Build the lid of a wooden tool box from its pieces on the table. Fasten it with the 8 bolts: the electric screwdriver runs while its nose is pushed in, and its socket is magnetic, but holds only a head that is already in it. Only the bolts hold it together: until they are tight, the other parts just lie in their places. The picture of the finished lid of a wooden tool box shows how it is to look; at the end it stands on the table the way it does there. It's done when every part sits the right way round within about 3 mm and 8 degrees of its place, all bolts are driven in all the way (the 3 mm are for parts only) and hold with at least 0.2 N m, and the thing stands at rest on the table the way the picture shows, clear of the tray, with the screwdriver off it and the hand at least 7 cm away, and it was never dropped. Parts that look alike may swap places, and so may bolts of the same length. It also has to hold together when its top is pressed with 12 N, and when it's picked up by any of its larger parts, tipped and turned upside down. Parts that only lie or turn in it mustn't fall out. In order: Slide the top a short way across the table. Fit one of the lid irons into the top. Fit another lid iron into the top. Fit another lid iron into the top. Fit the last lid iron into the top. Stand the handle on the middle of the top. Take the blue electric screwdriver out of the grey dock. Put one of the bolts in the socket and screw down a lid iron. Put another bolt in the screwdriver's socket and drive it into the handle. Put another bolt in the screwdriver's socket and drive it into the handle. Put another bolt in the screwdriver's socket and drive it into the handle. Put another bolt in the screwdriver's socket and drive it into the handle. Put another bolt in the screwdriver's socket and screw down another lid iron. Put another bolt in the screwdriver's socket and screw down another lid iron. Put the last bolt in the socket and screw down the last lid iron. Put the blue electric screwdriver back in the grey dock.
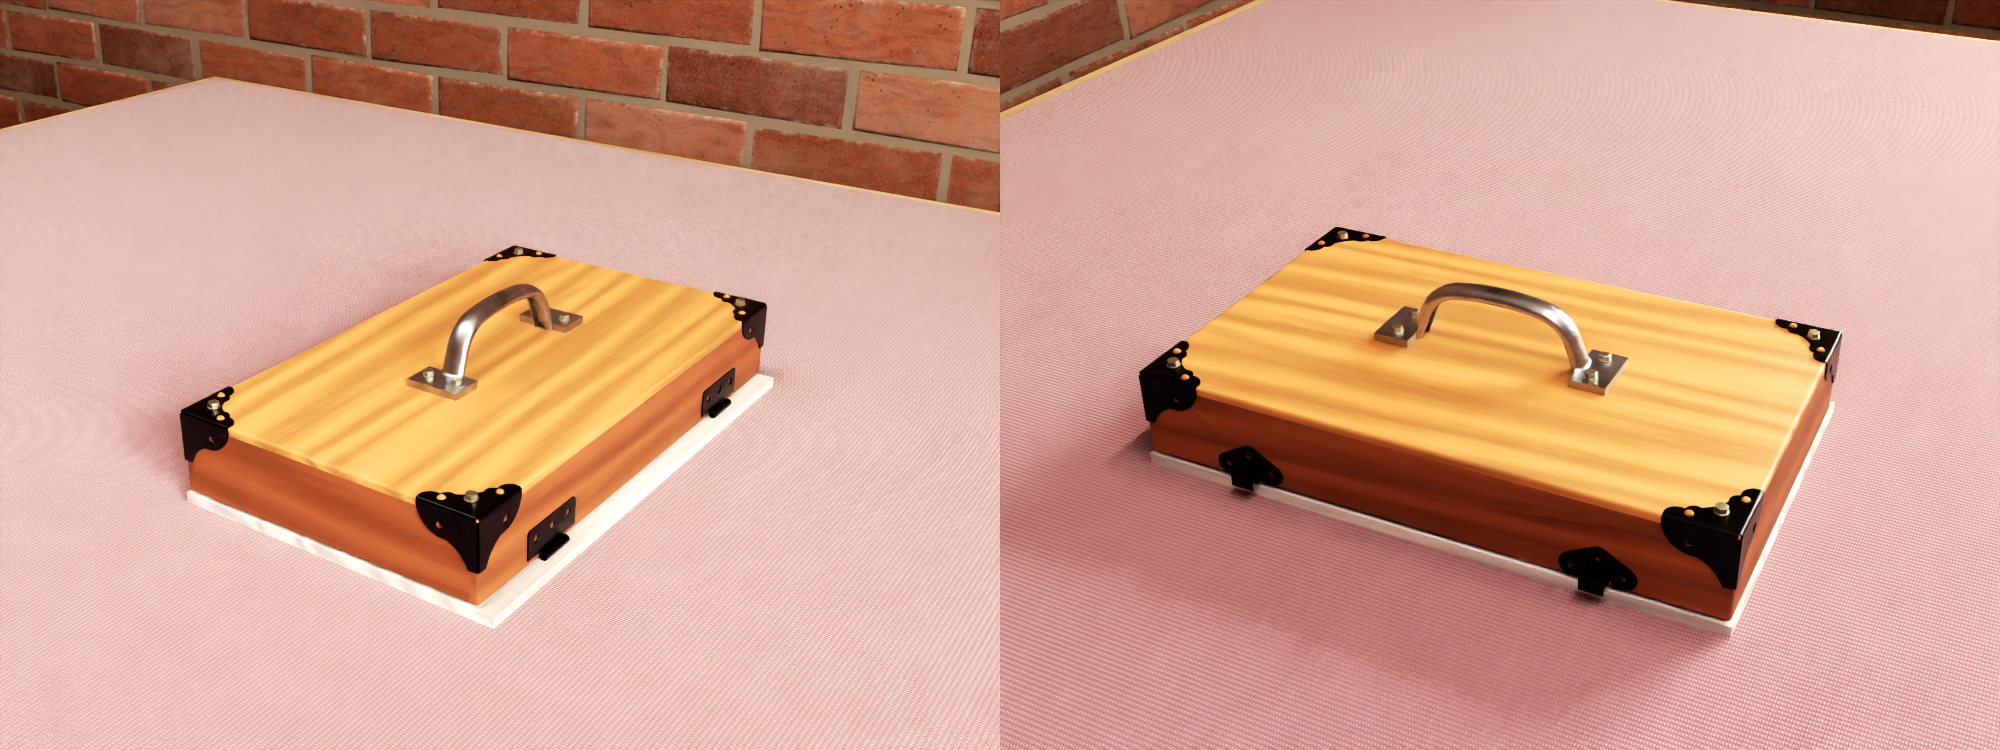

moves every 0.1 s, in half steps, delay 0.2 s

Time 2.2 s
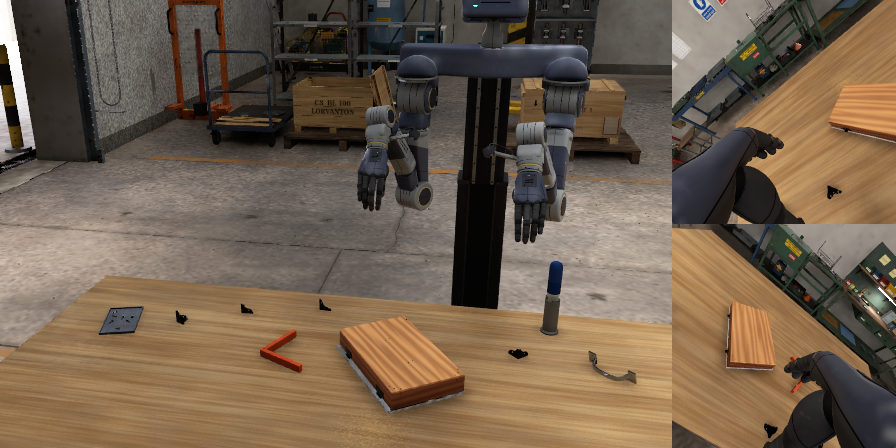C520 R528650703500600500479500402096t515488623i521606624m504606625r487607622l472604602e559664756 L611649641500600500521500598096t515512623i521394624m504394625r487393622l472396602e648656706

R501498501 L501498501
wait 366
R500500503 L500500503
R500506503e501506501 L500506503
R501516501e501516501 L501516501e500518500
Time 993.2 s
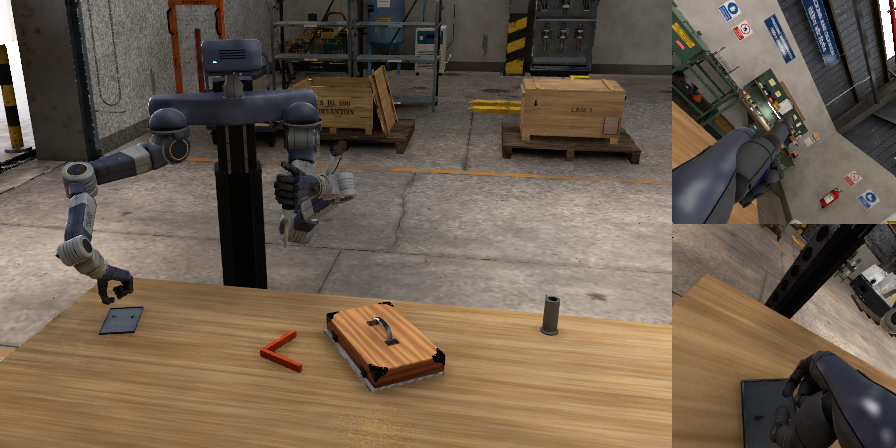C520 R340720686502600503550496587003t518533606i518560608m507543574r490540566l479539560e313643727 L453625674402483501499511599000t564404580i522465571m505466572r489468571l471455576e466688748

L500496503
hold
hold
L502498504
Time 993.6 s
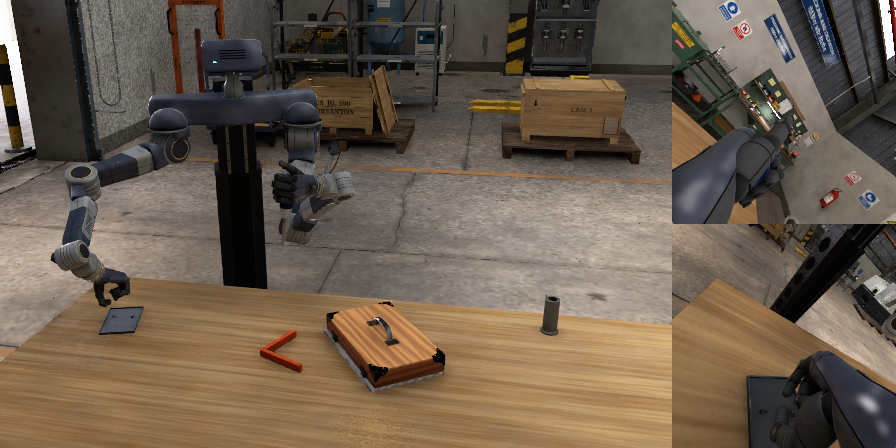C520 R339720684503600505547494588003t518533606i518560608m507543574r490540566l479539560e315643725 L452624674402483501499511599000t564404580i522465571m505466572r489468571l471455576e466688748

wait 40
R502502504
R502514504500498500500
R503528503503496500500e522514485
R503536503504496498500
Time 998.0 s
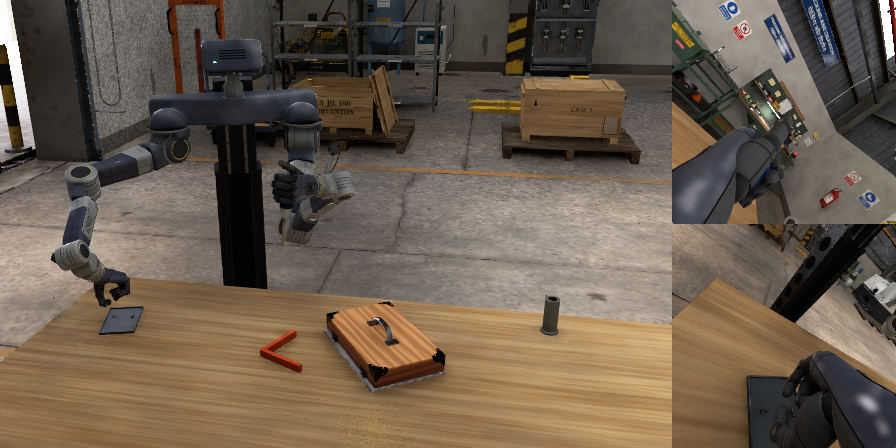C520 R339721685502600505547495588003t518533606i518560608m507543574r490540566l479539560e315644725 L452624675402483501499511599000t564404580i522465571m505466572r489468571l471455576e466688748

R503536503503496497500
R502532504501496499500
R500524503
R502518504
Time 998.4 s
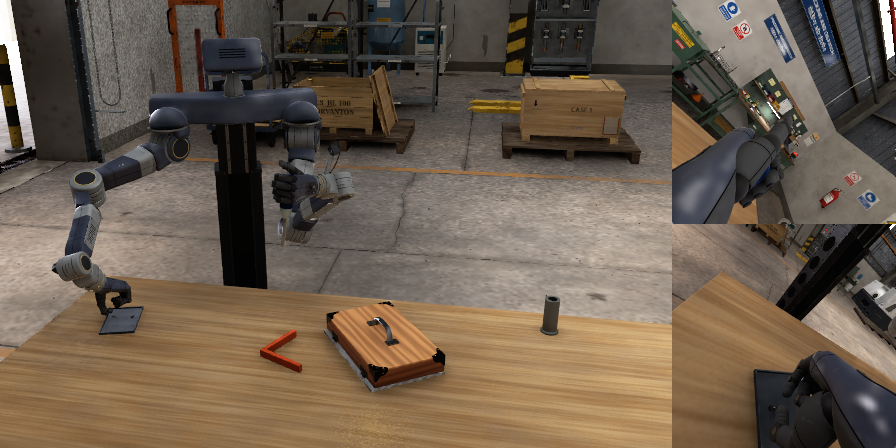C520 R339728685504600507544492589003t518533606i518560608m507543574r490540566l479539560e320648723 L452624675402483501499511599000t564404580i522465571m505466572r489468571l471455576e466688748

R502512504
hold
hold
hold
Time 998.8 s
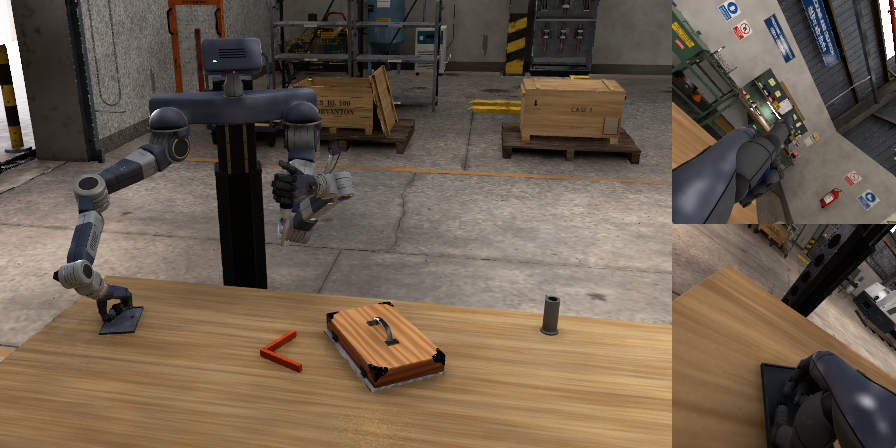C520 R339732685503600507544492590003t518534606i518560608m507543574r490540566l479539560e321650722 L452624675402483501499511599000t564404580i522465571m505466572r489468571l471455576e466688748

hold
Rt500499501
hold
R501502501
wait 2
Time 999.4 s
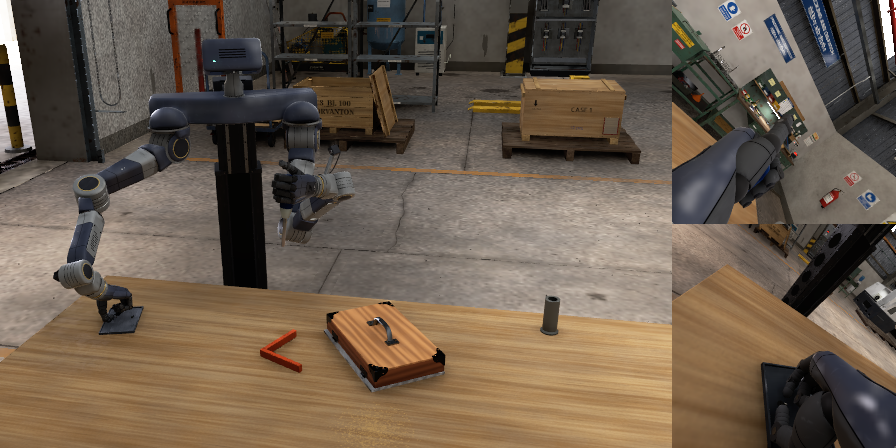C520 R339732685503600507544492590003t518534606i518560608m507543574r490540566l479539560e321650722 L452624675402483501499511599000t564404580i522465571m505466572r489468571l471455576e466688748

Rt500504501i501495500
hold
R502502504i501495500
Ri500495500
Ri500495500
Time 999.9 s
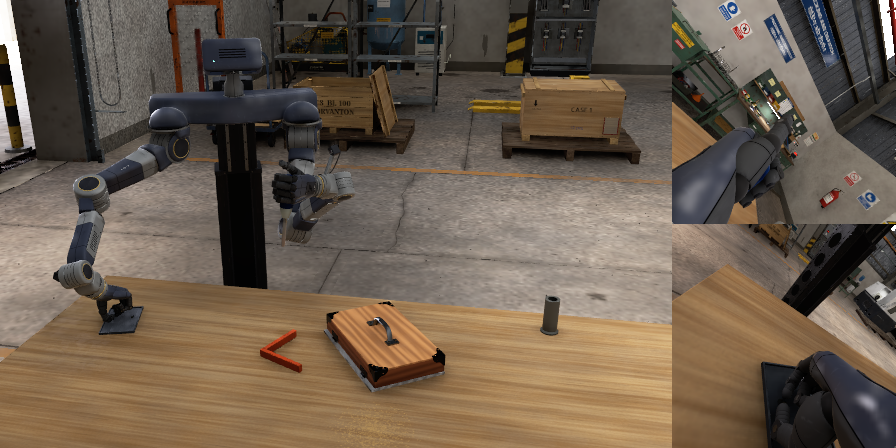C520 R339732685503600507544492590000t518538606i519556608m507543574r490540566l479539560e321650722 L452624675402483501499511599000t564404580i522465571m505466572r489468571l471455576e466688748

Rt500501501
Rt500500501i500500501
Rt500501499i500499499m500500499r500500499
Rt500503498i501496498m500500497r500500497l500500498
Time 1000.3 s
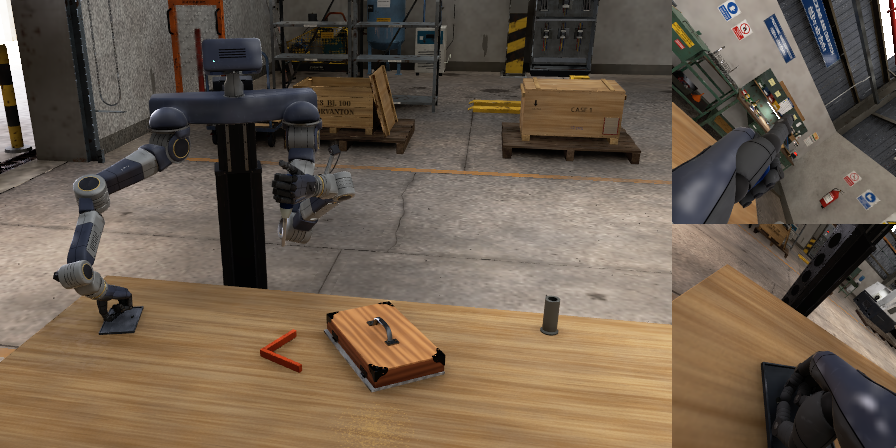C520 R339732685503600507544492590000t518538606i519552608m507543574r490540566l479539560e321650722 L452624675402482501499511599000t564404580i522465571m505466572r489468571l471455576e466688748

Rl501500497e511556518
R502500504m500500497r500500497
R499494504t501504499m500500497r500500497l501500497
R500486503m500500497r500500497
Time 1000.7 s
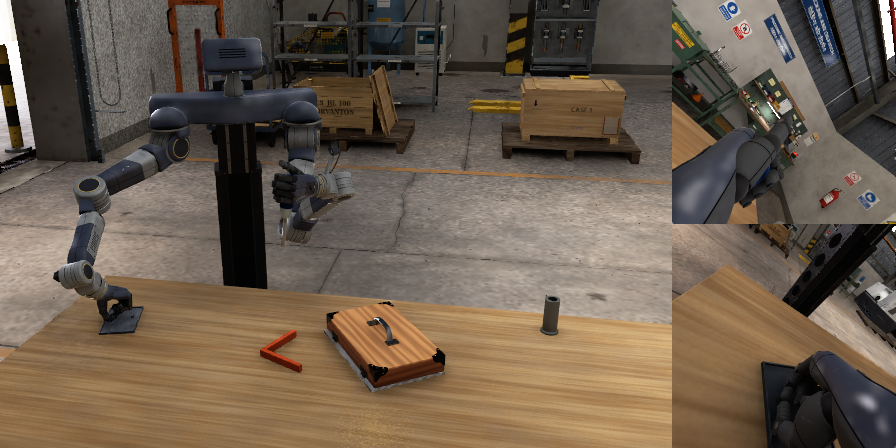C520 R340732685504600507544492590000t518538605i520552607m507543571r490540564l479539557e322657725 L452624675402483501499511599000t564404580i522465571m505466572r489468571l471455576e466687749

R500480503t501504498i501496497m500500497r500500497l500500498
R500474503m500500497r500500497l500500498
R501468501m500500497l500500498
R503472503t500504498m500500497r500501498l500501498
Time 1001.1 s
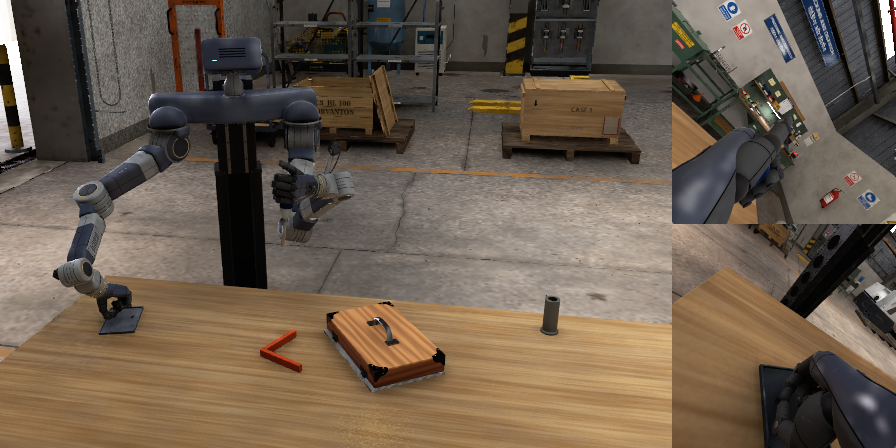C520 R339729685503600507544492590000t518539606i520552608m507543567r490540560l479539554e320656726 L452624675402483501499511599000t564404580i522465571m505466572r489468571l471455576e466687749

R503486503m500500497r500501498
Rm500501498l500501499
R500498503r500501499l500501499
Rm500501499
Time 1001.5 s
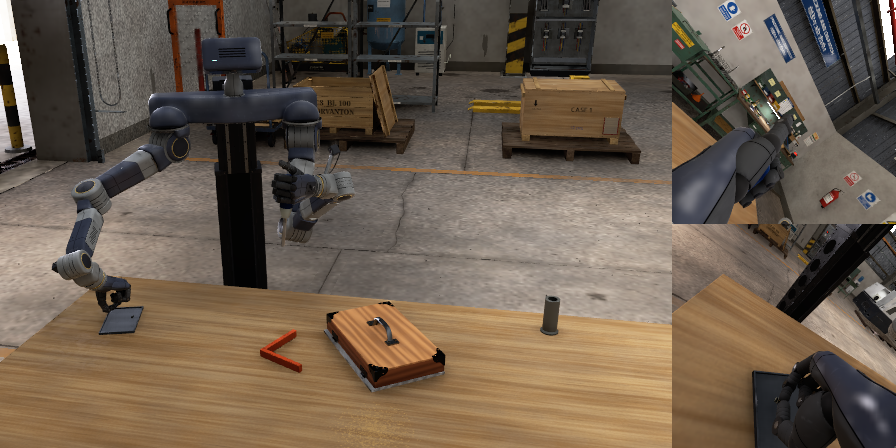C520 R339725685503600507544492589000t518539606i520552608m507543564r490540558l479540552e319654726 L452624675402483501499511599000t564404580i522465571m505466572r489468571l471455576e466687749

Rm500501499r500501499l500501499
Rr499501499l500501499
Rr499501499
Rr500502499
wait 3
Rt501504498
hold
hold
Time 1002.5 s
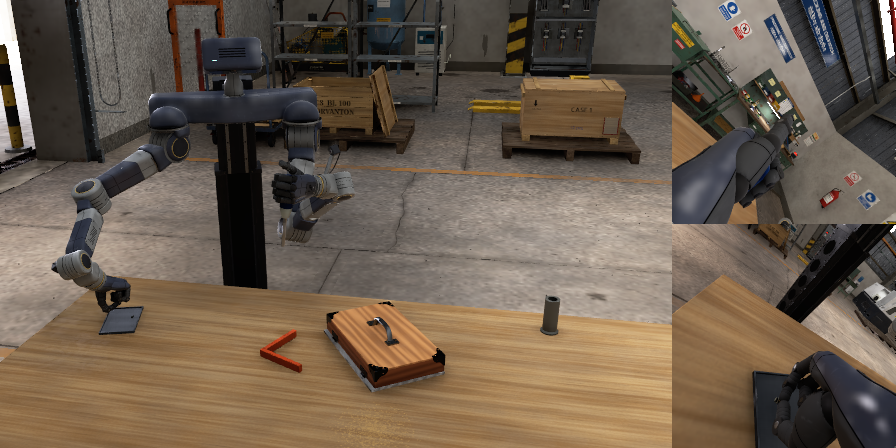C520 R339725685503600507544492589000t518539606i520552608m507545563r490543556l478542551e319654726 L452624675402483501499511599000t564404580i522465571m505466572r489468571l471455576e466687749

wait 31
Rt502504498
hold
R503494503
R506480503501502501500
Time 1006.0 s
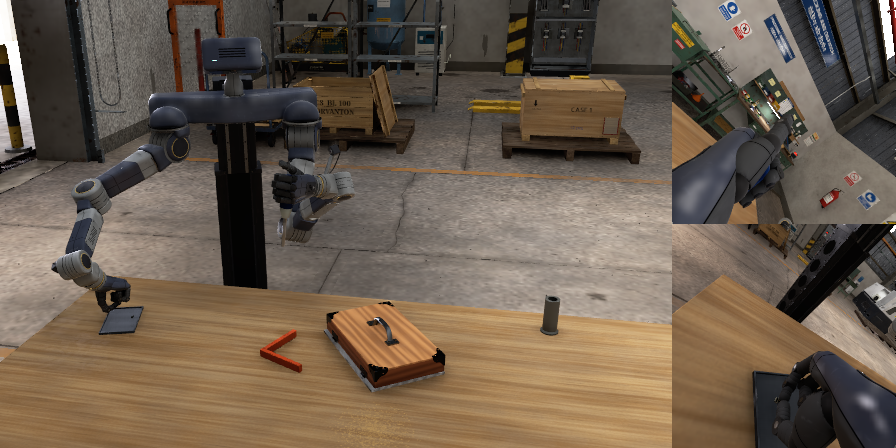C520 R339725685503600507544492589000t519539606i520551608m507545563r490543556l478542551e319654726 L452624675402483501499511599000t564404580i522465571m505466572r489468571l471455576e466687749

R514470502502506504500
R533476502503512508500t500504498
R551486503506518514500e509498487 L500496506
R562490502508524518500
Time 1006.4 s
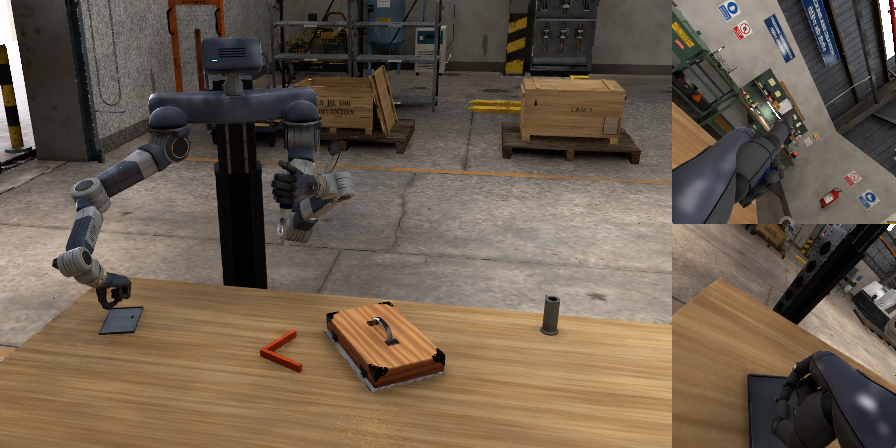C520 R341721685501600508547492588000t519539606i520551608m507545563r490543556l478542551e319654726 L452624675402483501499511599000t564404580i522465571m505466572r489468571l471455576e466687749

R568488502510528519500
R572488503511528518500
R572490503511528518500e530502478
R571490502512528516500
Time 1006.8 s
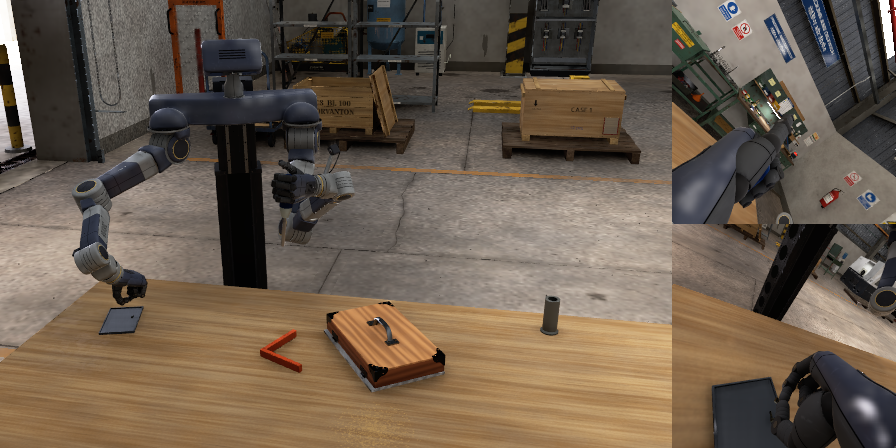C520 R355719685490598516563494577000t519539606i520551608m507545563r490543556l478542551e322655723 L452624675402483501499511599000t564404580i522465571m505466572r489468571l471455576e466688748

R569490500514528515500 L500498503
R569490500515530513500 L500498503499500499500
R569490500515530513500e537502477 L500496503
R569490500516530512500
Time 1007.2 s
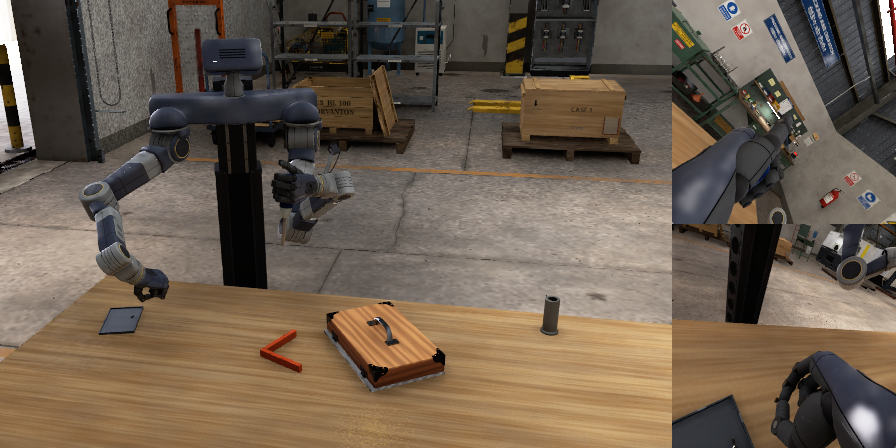C520 R372717685483594530581496559000t519539606i520551608m507545563r490543556l478542551e330656718 L452624675402483501499512599000t564404580i522465571m505466572r489468571l471455576e466688748

R569488500516530509500 L499496504
R568490502519528506500
R565490502522528506500
R564490501522528506500e540504485
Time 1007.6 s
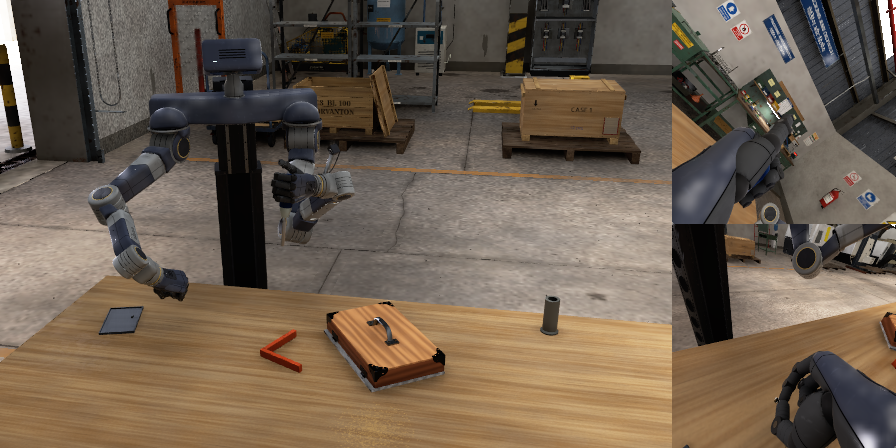C520 R385715686484588544591496542000t519539606i520551608m507545563r490543556l478542551e338657714 L452624675402483501499512599000t564404580i522465571m505466572r489468571l471455576e466688748

R564490501520528505500
R564490501520528502500
R562490499523528502500 L499496504
R562492499524526500500
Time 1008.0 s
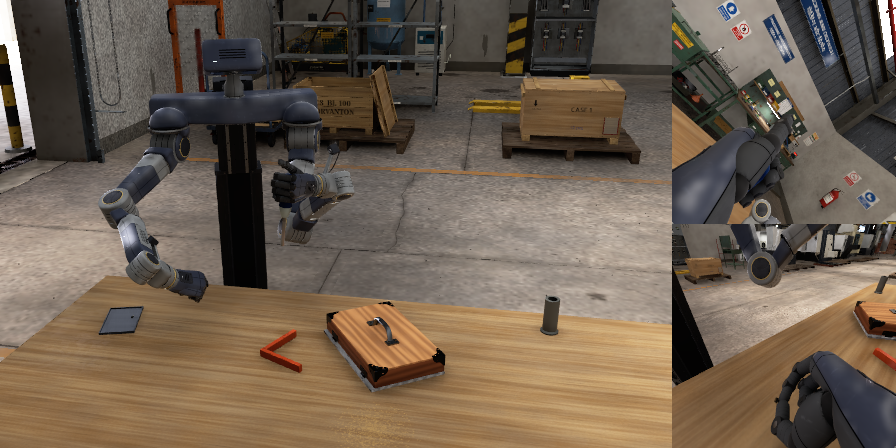C520 R400713686491579561598495521000t519539606i520551608m507545563r490543556l478542551e345659712 L452624675402483501499512599000t564404580i522465571m505466572r489468571l471455576e466688748

R561492501524526497500
R560492502522526496500e531510498
R560492502524526497500
R560492502525526496500 L499496504
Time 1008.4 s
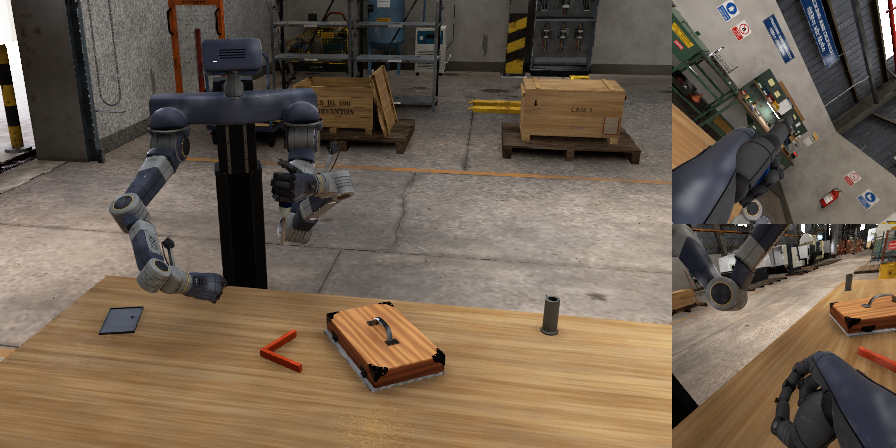C520 R414711686505566575600492500000t519539606i520551608m507545563r490543556l478542551e353662711 L452623675402483501499512599000t564404580i522465571m505466572r489468571l471455576e466688749

R560492502525524493500
R558492504525524493500
R557492502525524493500 L499496504499502499500
R555492504524524492500
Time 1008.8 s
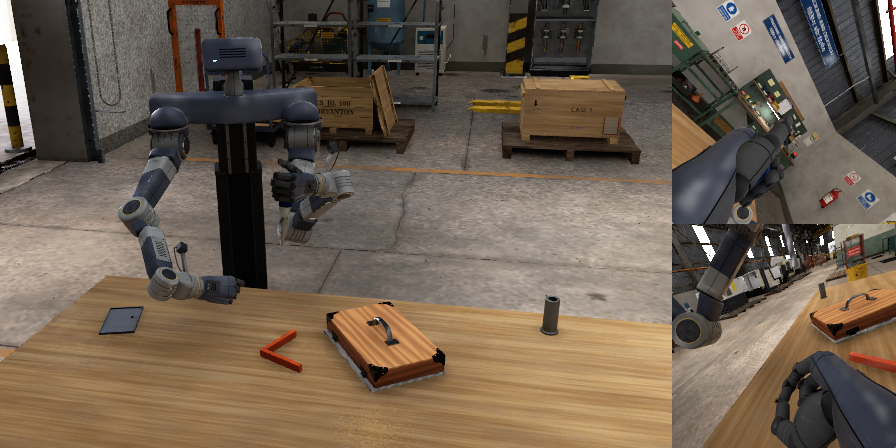C520 R428708686522550583597491480000t519539606i520551608m507545563r490543556l478542551e358666713 L452623675402483501499512599000t564404580i522465571m505466572r489468571l471455576e466687749

R557492505523524489500
R557494505523524489500e509526514
R557494505525524490500
R554494505526524489500
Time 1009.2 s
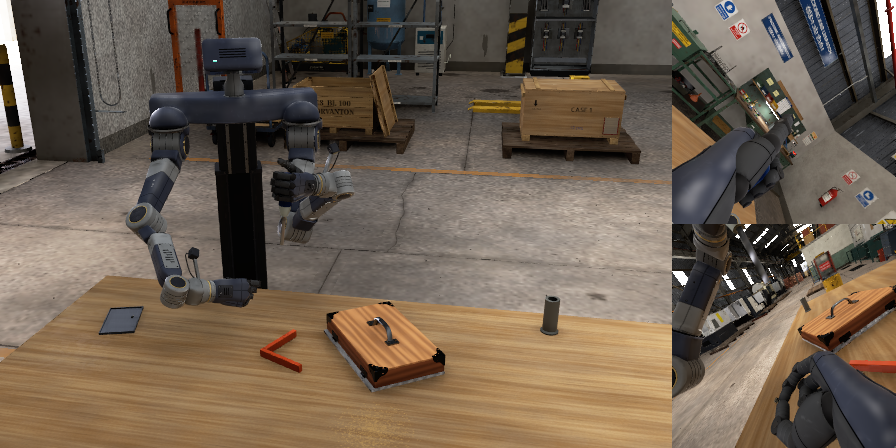C520 R441706686540532586591490461000t519539606i520551608m507545563r490543556l478542551e361672716 L452623675402483502500512599000t564404580i522465571m505466572r489468571l471455576e466688748

R554494505525524487500e522536530 L499496504
R554496505523524486500
R554496508523524486500
R553496507520522486500e526534534
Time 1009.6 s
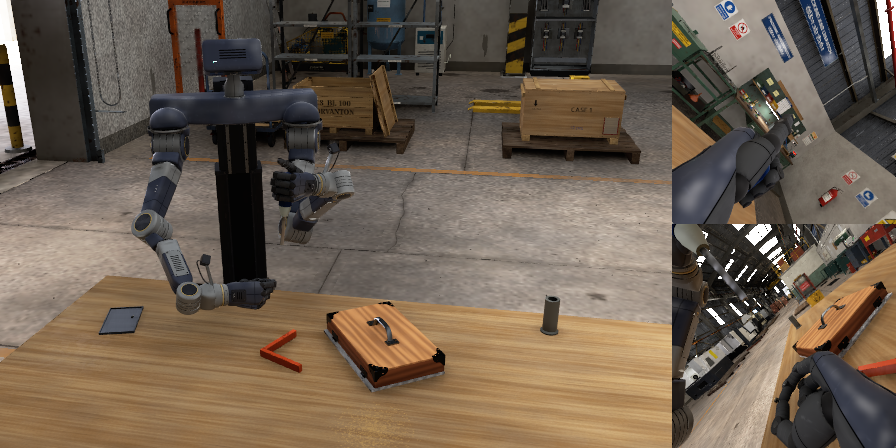C520 R454705687557512581582491444000t519539606i520551607m507545563r490543556l478542551e365679722 L452623676402483502499512599000t564404580i522465571m505466572r489468571l471455576e466688748

R548496506519520488500
R540496506518518489500 L499496504
R534496507515516489500e524524530
R530496505512514492500 L497496503
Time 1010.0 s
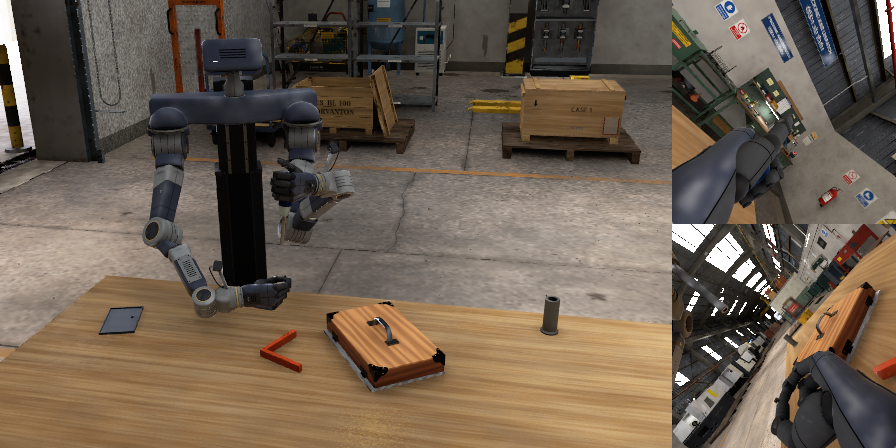C520 R466704687569493572572494430000t519539606i520551607m507545563r490543556l478542551e369686728 L452623676402483502499512599000t564404580i522465571m505466572r489468571l471455576e466688748

R526496504511512494500
R519496503508508494500e518510516
R512498505505506497500
hold
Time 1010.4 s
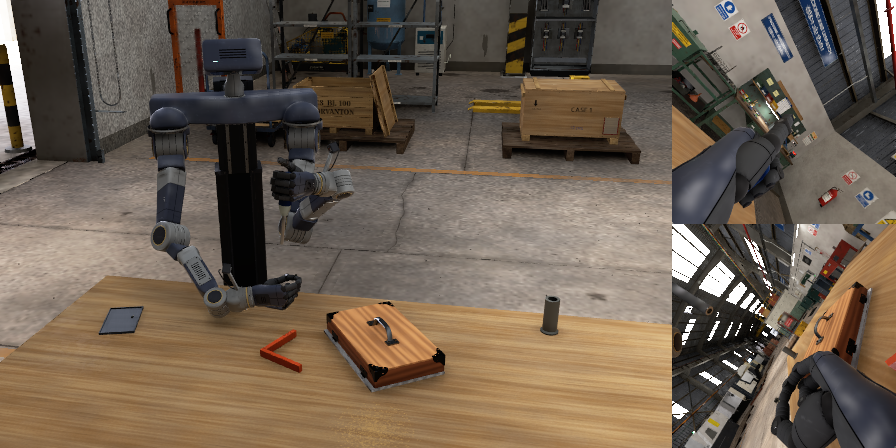C520 R472702688575483564564496424000t519539606i520551607m507545563r490543556l478542551e374689733 L451623676402483502499512599000t564404580i522465571m505466572r489468571l471455576e466688748

R500498503
hold
hold
hold
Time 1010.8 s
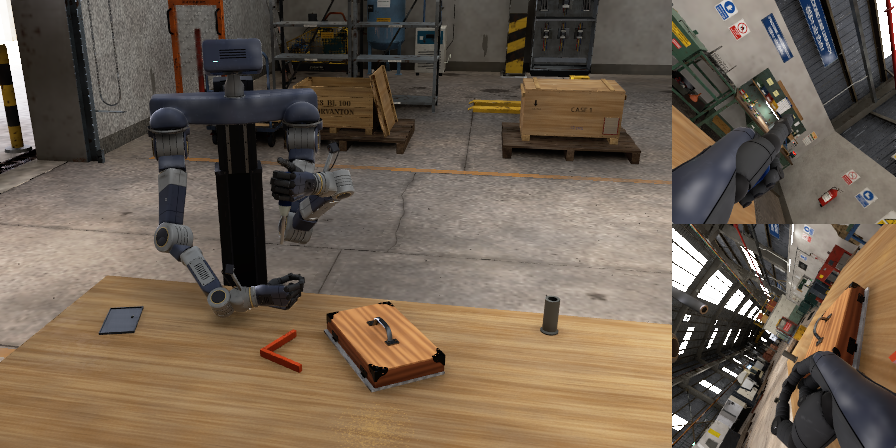C520 R474702688576481562563497422000t519539606i520551607m507545563r490543556l478542551e374690734 L451623676402483502499512599000t564404580i522465571m505466572r489468571l471455576e466688748

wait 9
Ri500496498
hold
hold
hold
hold
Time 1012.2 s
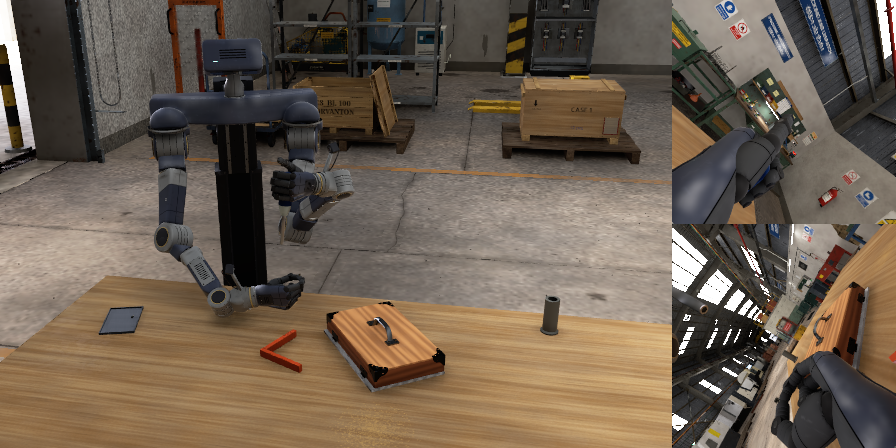C520 R474702688576481562563497422000t519539606i520551608m507545563r490543556l478542551e374690734 L451623676402483502499512599000t564404580i522465571m505466572r489468571l471455576e466688748

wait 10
L499508510500498494500
L498524517501498490500
L499538526501500484500
L500548530500500482500
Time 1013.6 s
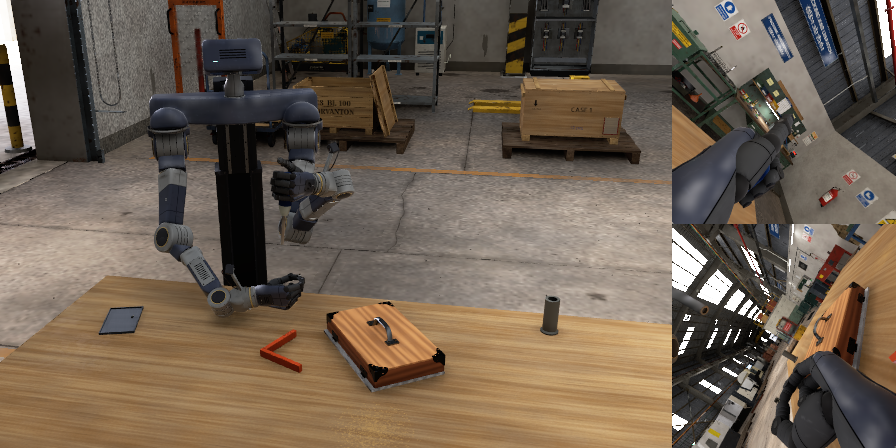C520 R474702688576481562563497422000t519539606i520551608m507545563r490543556l478542551e374690734 L451625677401485501499512599000t564404580i522465571m505466572r489468571l471455576e466689750

L499554534502500480500
L499556534503500479500
L500554530503500481500
L500550521501500487500
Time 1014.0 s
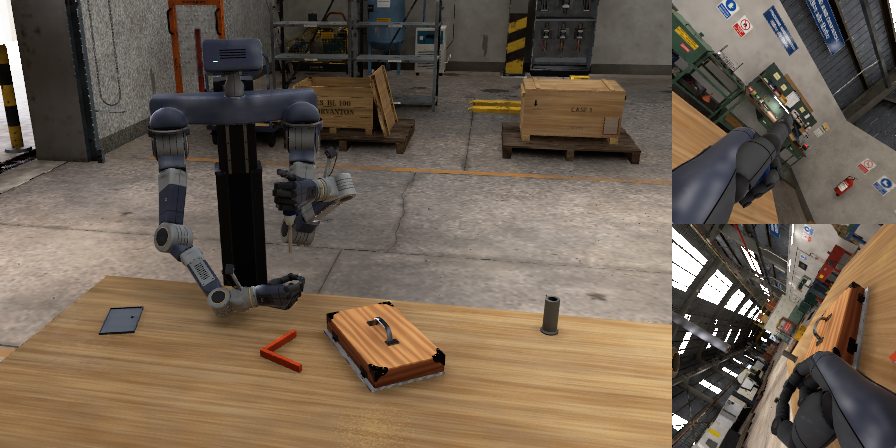C520 R474702688576481562563497422000t519539606i520551608m507545563r490543556l478542551e374690734 L451636683400498500500511599000t564404580i522465571m505466572r489468571l471455576e468694757

L501544511501500493500
L499536504
L499528501500500497500
L499522501
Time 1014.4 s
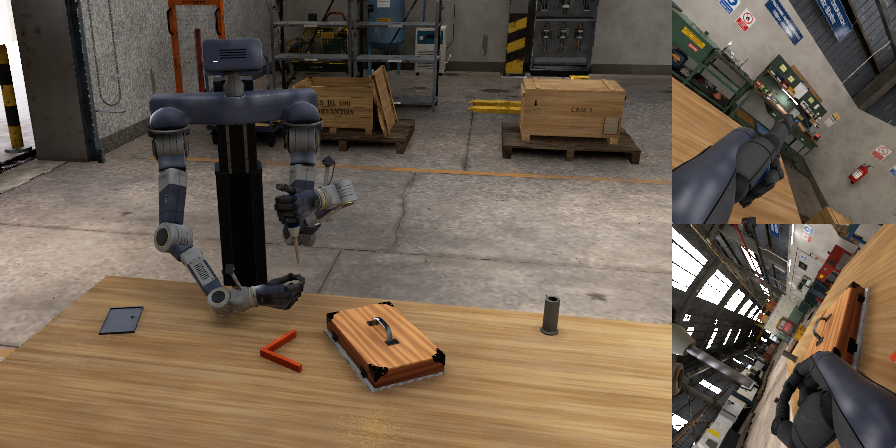C520 R474702688576481562563497422000t519539606i520551608m507545563r490543556l478542551e374690734 L452647686400505500500509600000t564404580i522465571m505466572r489468571l471455576e468697764

L499512504
hold
hold
L499498501
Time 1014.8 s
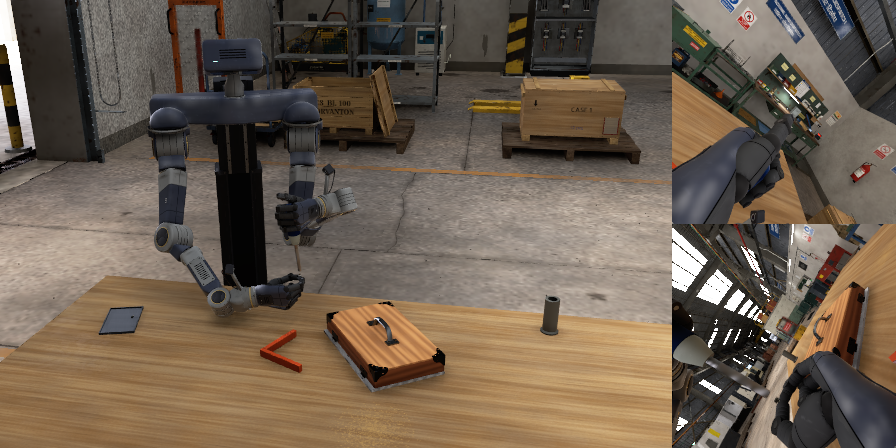C520 R474702688576481562563497422000t519539606i520551608m507545563r490543556l478542551e374690734 L452652686400505500500509600000t564404580i522465571m505466572r489468571l471455576e468698766

hold
R499496501
hold
hold
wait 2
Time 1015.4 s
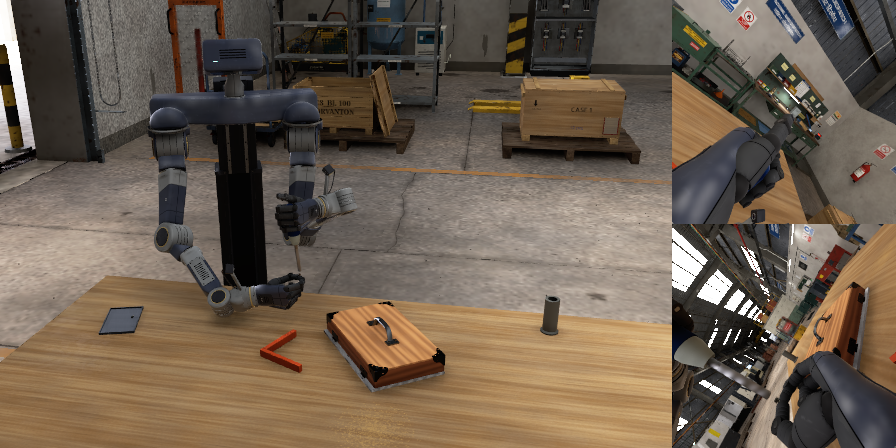C520 R474702688576481562563497422000t519539606i520551608m507545563r490543556l478542551e374690734 L452652686400505500500509600000t564404580i522465571m505466572r489468571l471455576e468698766

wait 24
Rt500504498
hold
hold
hold
hold
hold
hold
hold
hold
hold
hold
hold
hold
hold
hold
L499500501
L499506501
L497508503
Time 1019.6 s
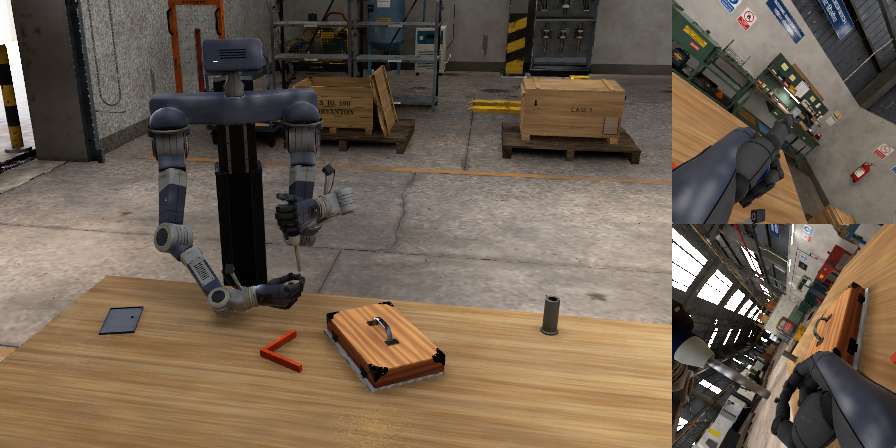C520 R474702688576481562563497422000t519539606i520551608m507545563r490543556l478542551e374690734 L452652686400505500500509600000t564404580i522465571m505466572r489468571l471455576e468698766

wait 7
L499498501
hold
hold
hold
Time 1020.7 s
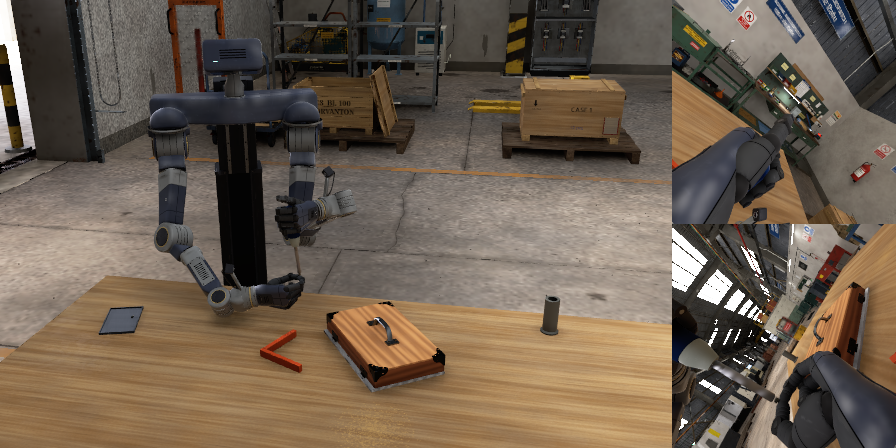C520 R474702688576481562563497422000t519539606i520551608m507545563r490543556l478542551e374690734 L452653686400505500500509600000t564404580i522465571m505466572r489468571l471455576e468698766

L499500501
L499502501
L499502501
L499502501
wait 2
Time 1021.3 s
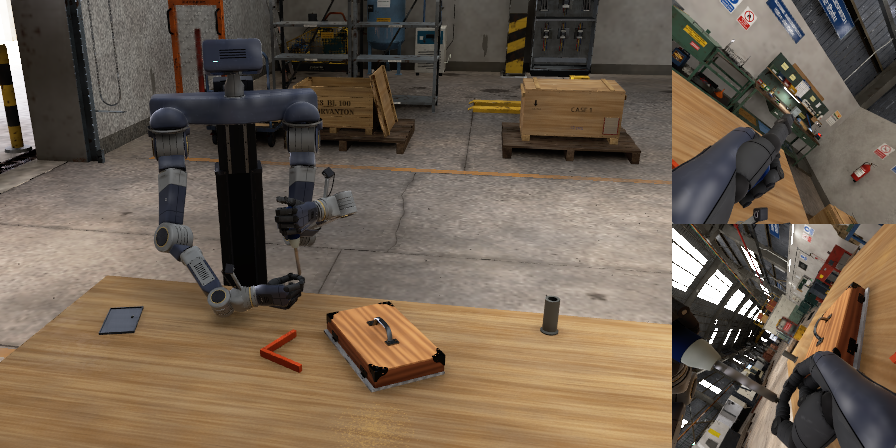C520 R474702688576481562563497422000t519539606i520551608m507545563r490543556l478542551e374690734 L452654686400505500500509600000t564404580i522465571m505466572r489468571l471455576e468698767

hold
hold
L499498504
hold
